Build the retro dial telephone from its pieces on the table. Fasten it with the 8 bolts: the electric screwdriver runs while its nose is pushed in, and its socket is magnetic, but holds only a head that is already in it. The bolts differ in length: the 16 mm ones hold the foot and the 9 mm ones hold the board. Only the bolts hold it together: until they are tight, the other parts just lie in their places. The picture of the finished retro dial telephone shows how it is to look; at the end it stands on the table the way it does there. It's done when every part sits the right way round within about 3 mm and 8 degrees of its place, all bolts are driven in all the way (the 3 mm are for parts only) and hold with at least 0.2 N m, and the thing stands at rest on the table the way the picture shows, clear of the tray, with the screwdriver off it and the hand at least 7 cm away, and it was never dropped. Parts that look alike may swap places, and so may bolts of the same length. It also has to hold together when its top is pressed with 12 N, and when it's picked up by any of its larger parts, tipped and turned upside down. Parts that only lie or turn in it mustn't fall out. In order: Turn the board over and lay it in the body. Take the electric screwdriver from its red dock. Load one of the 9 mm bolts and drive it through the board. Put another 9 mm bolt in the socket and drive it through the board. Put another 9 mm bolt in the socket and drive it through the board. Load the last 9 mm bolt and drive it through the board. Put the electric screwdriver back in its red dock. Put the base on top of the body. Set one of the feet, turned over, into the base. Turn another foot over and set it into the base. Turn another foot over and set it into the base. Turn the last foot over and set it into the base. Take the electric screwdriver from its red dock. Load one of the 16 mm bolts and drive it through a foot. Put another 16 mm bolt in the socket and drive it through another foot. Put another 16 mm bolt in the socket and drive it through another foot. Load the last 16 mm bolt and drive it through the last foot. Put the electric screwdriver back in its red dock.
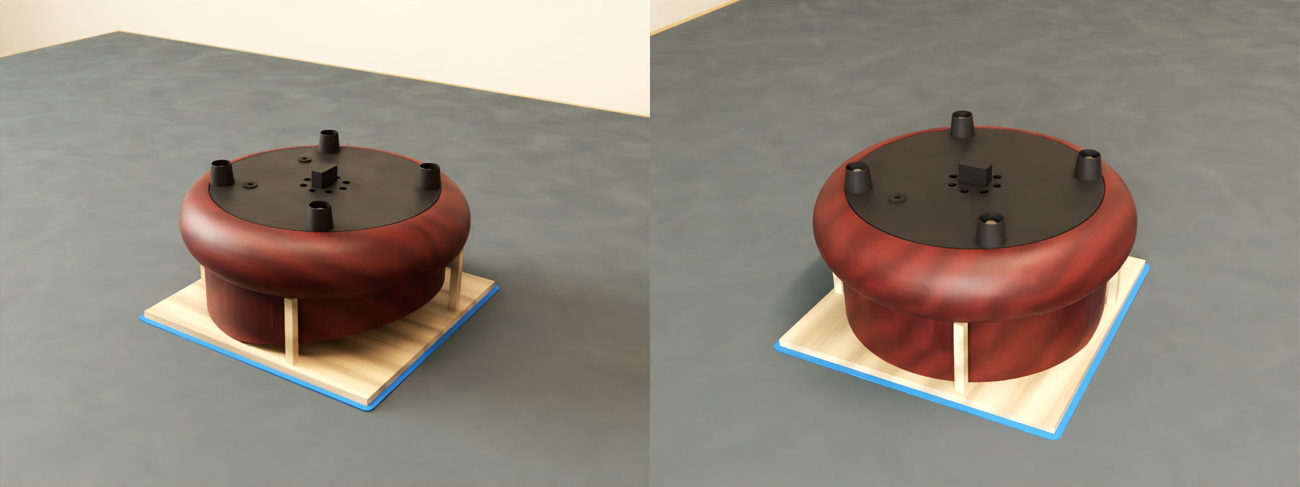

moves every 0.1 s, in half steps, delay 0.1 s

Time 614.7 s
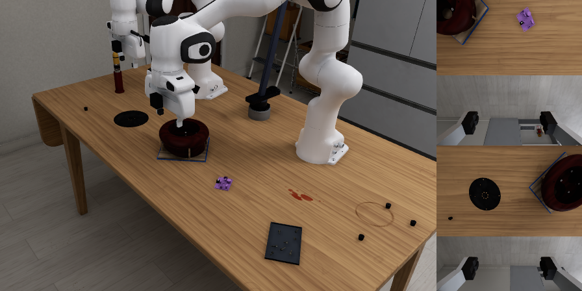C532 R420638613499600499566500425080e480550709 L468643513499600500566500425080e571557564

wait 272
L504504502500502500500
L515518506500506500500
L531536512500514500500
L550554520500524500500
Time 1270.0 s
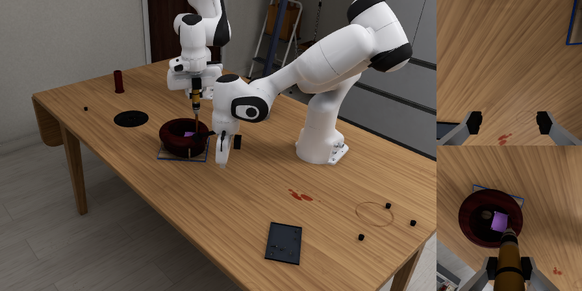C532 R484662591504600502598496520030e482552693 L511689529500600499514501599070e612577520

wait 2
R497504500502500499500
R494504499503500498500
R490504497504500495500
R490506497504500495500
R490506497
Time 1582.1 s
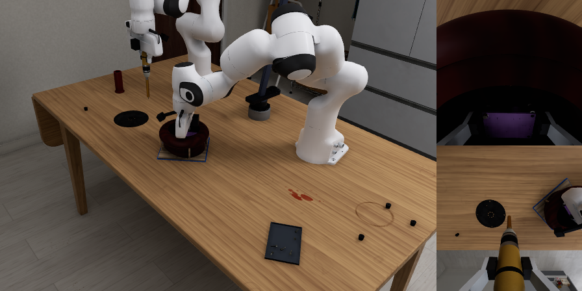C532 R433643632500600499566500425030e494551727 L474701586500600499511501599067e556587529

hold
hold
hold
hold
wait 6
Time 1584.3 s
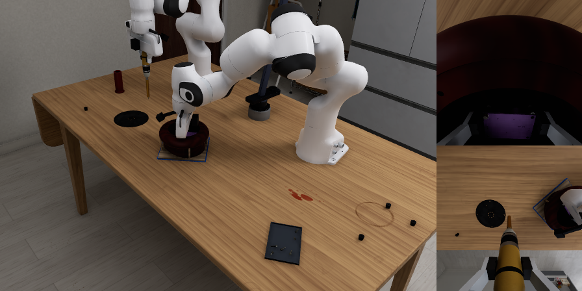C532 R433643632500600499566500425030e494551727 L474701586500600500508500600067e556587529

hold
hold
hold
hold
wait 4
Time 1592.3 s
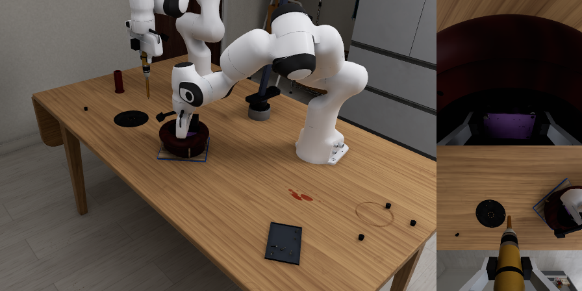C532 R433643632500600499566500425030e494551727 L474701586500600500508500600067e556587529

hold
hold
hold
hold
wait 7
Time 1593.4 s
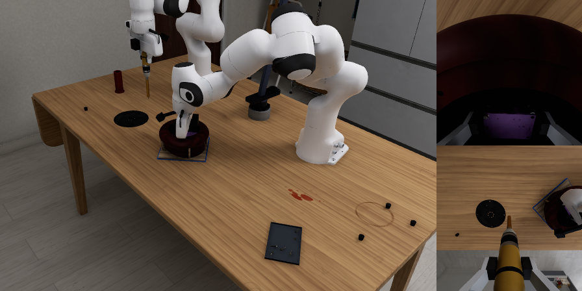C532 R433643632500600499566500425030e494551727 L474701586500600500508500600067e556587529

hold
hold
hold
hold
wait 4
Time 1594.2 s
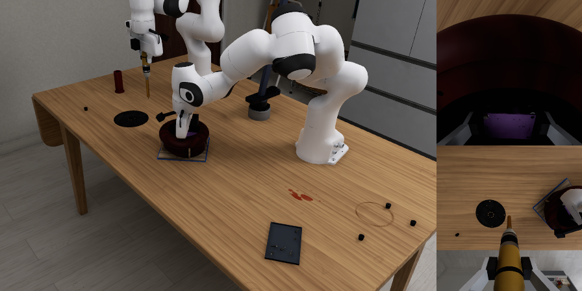C532 R433643632500600499566500425030e494551727 L474701586500600500508500600067e556587529

hold
hold
hold
hold
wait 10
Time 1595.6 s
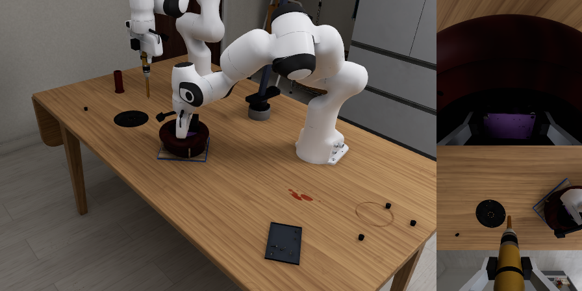C532 R433643632500600499566500425030e494551727 L474701586500600500508500600067e556587529

hold
hold
hold
hold
hold
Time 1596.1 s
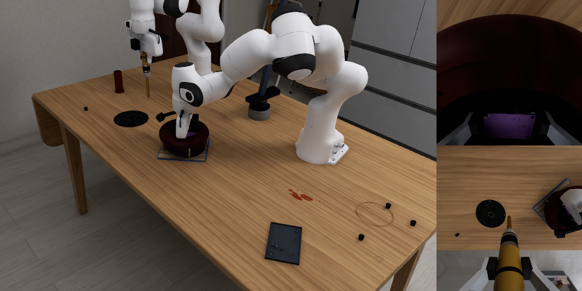C532 R433643632500600499566500425030e494551727 L474701586500600500508500600067e556587529

hold
hold
hold
hold
hold
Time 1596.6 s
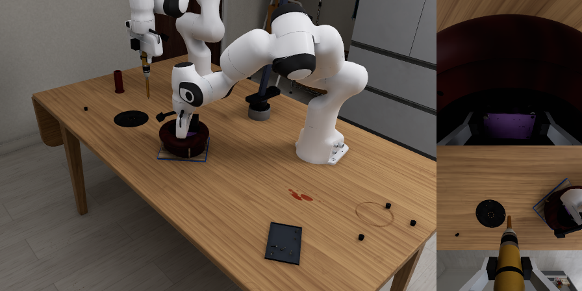C532 R433643632500600499566500425030e494551727 L474701586500600500508500600067e556587529

hold
hold
hold
hold
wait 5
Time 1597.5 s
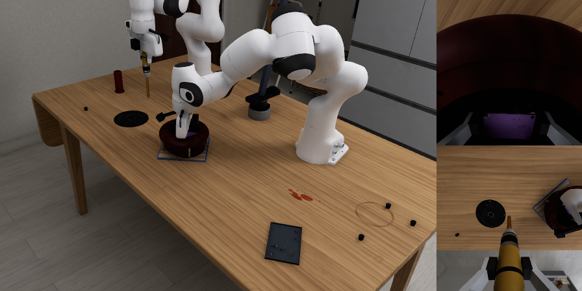C532 R433643632500600499566500425030e494551727 L474701586500600500508500600067e556587529

hold
hold
hold
hold
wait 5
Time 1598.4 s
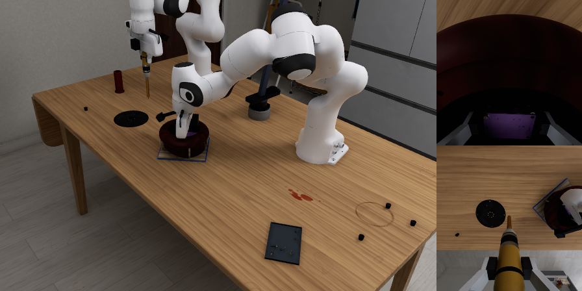C532 R433643632500600499566500425030e494551727 L474701586500600500508500600067e556587529

L500500500500498500514
L500500500500498500504
hold
L500500500498498501497
hold
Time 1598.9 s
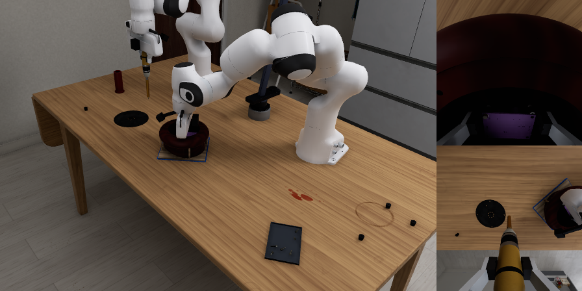C532 R433643632500600499566500425030e494551727 L474701586500600500507500600071e556587529

hold
hold
hold
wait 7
L500500500500504500500
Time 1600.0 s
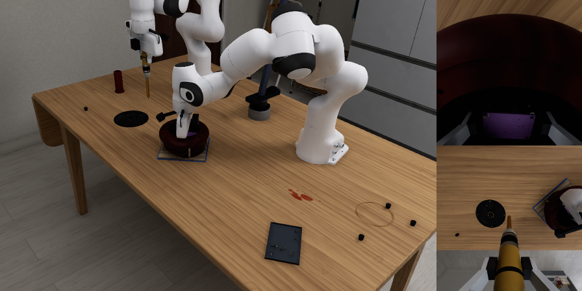C532 R433643632500600499566500425030e494551727 L474701586500600499507501600070e556587529

L503500500502510499500
L503500500502510499500
L502500499
hold
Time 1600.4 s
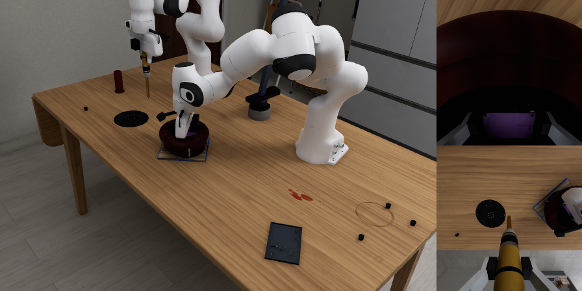C532 R433643632500600499566500425030e494551727 L474701586500600500512500599070e556587529

hold
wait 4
L500502500
hold
L500502500
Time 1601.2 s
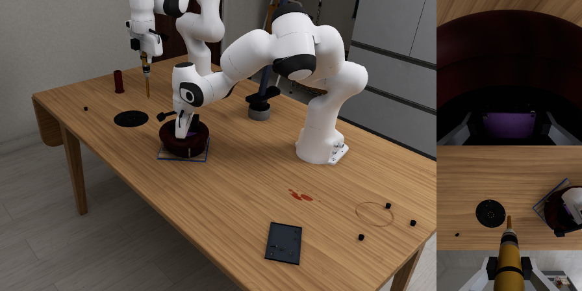C532 R433643632500600499566500425030e494551727 L474701586500600500512500599070e556587528

L500500500
hold
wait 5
L500500500500500500460
L500500500500500500460
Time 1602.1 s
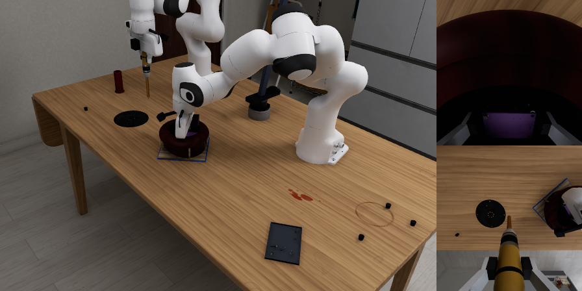C532 R433643632500600499566500425030e494551727 L474701586500600500512500599070e556587529

L500500500500500500460
L500500500500500500490
L500500500500500500490
L500500500500500500490
hold
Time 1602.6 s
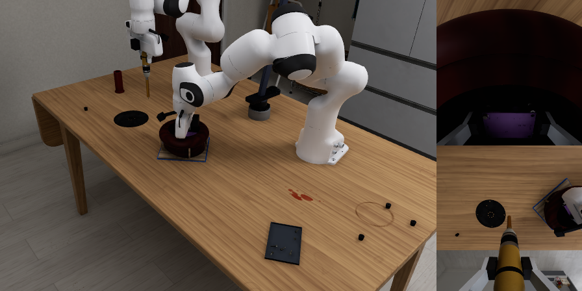C532 R433643632500600499566500425030e494551727 L474701586500600500513500599067e556587529

hold
hold
hold
hold
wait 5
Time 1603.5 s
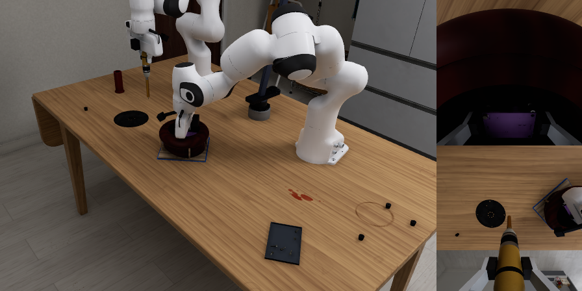C532 R433643632500600499566500425030e494551727 L474701586500600500513500599068e556587528

hold
hold
hold
hold
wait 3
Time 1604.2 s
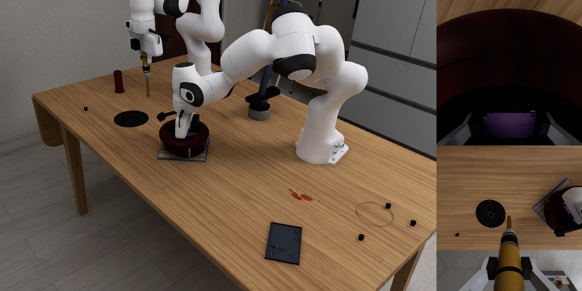C532 R433643632500600499566500425030e494551727 L474701586500600500513500599068e556587528

hold
hold
hold
hold
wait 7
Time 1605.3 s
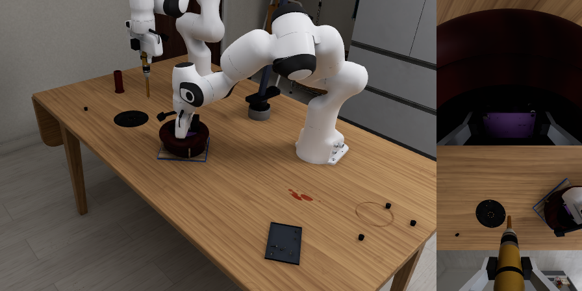C532 R433643632500600499566500425030e494551727 L474701586500600500513500599068e556587528

hold
hold
hold
hold
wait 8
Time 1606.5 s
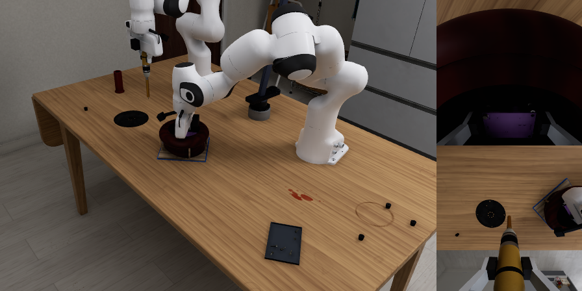C532 R433643632500600499566500425030e494551727 L474701586500600500513500599067e556587528

hold
hold
hold
hold
hold
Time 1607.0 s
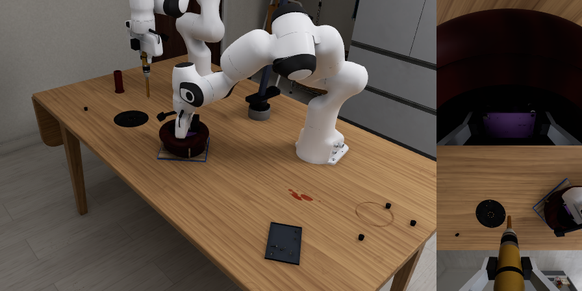C532 R433643632500600499566500425030e494551727 L474701586500600500513500599067e556587528

hold
hold
hold
hold
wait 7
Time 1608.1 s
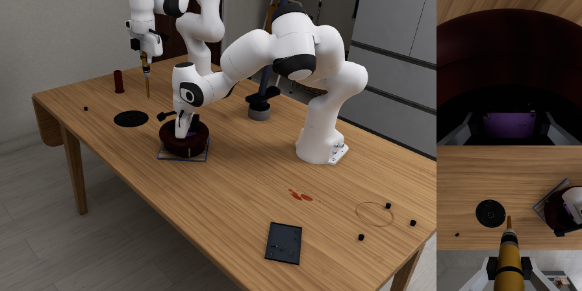C532 R433643632500600499566500425030e494551727 L474701586500600500513500599067e556587528

hold
hold
hold
hold
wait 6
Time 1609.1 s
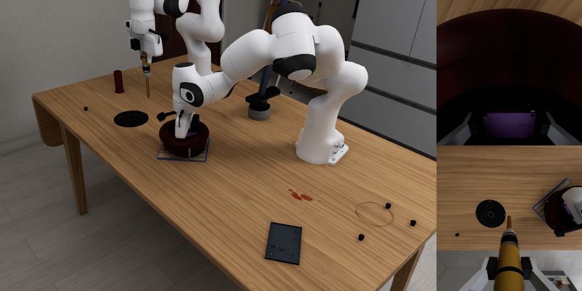C532 R433643632500600499566500425030e494551727 L474701586500600500513500599067e556587528

hold
hold
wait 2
L500500500500496500500
L498500501500492500500
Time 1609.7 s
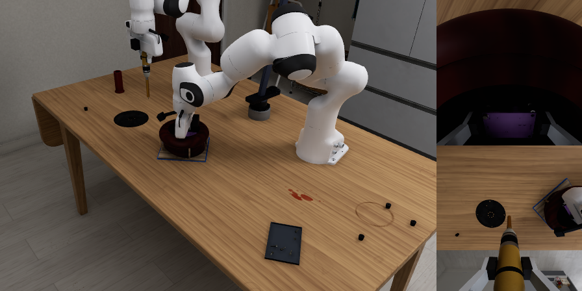C532 R433643632500600499566500425030e494551727 L474701586500600500513500599067e556587528

L498500501500490500500
hold
hold
hold
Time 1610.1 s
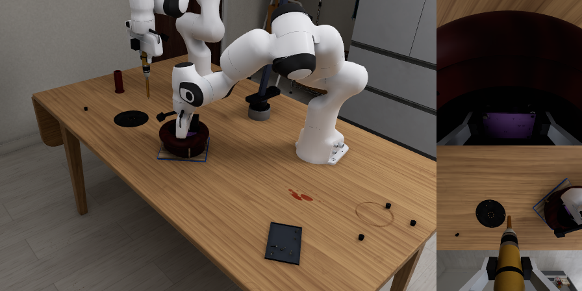C532 R433643632500600499566500425030e494551727 L474701586500600500509500600068e556587529

hold
hold
hold
hold
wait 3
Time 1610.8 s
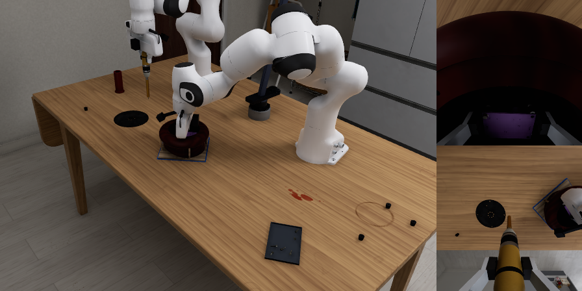C532 R433643632500600499566500425030e494551727 L474701586500600500509500600068e556587529

hold
hold
hold
hold
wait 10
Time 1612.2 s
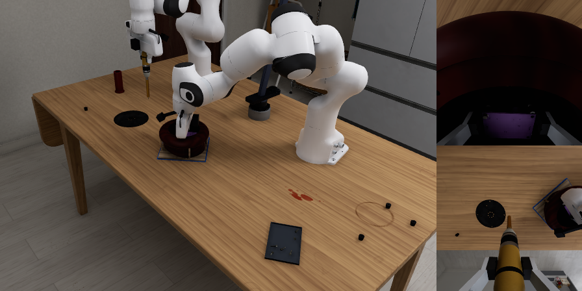C532 R433643632500600499566500425030e494551727 L474701586500600500509500600068e556587529

hold
hold
hold
hold
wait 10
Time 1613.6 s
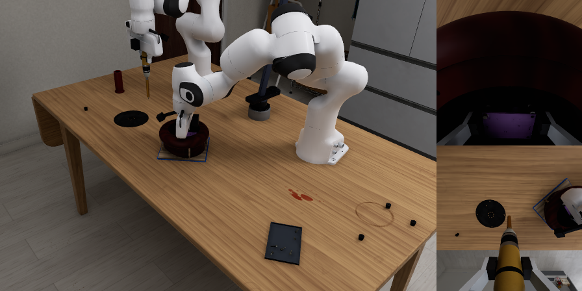C532 R433643632500600499566500425030e494551727 L474701586500600500509500600068e556587529

hold
hold
hold
hold
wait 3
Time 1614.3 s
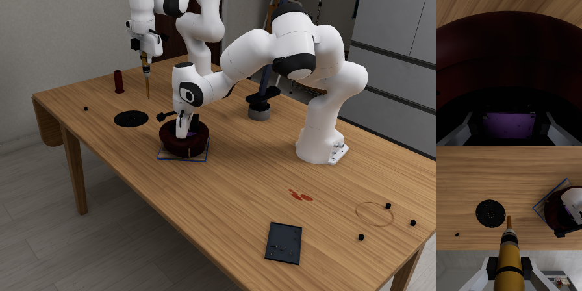C532 R433643632500600499566500425030e494551727 L474701586500600500509500600068e556587529

hold
hold
hold
hold
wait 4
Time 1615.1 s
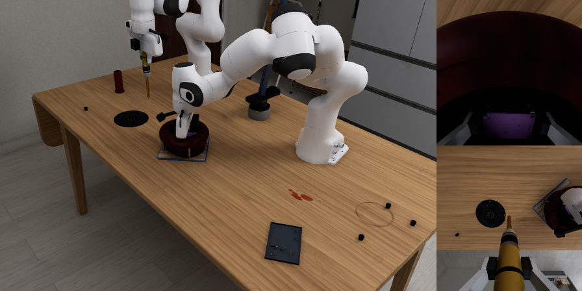C532 R433643632500600499566500425030e494551727 L474701586500600500509500600068e556587529

hold
hold
L500500500500500500514
L500500500500500500503
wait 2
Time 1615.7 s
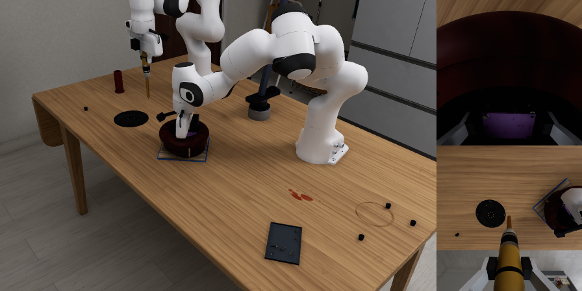C532 R433643632500600499566500425030e494551727 L474701586500600500509500600071e556587529

hold
hold
hold
hold
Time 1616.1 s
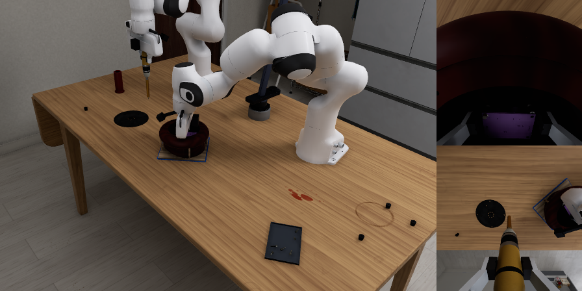C532 R433643632500600499566500425030e494551727 L474701586500600500509500600071e556587529

hold
hold
hold
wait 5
L500496500
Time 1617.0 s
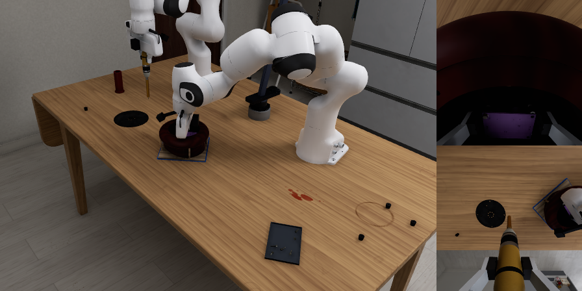C532 R433643632500600499566500425030e494551727 L474701586500600500509500600071e556587529

L500492500
L500488500
L500490500
hold
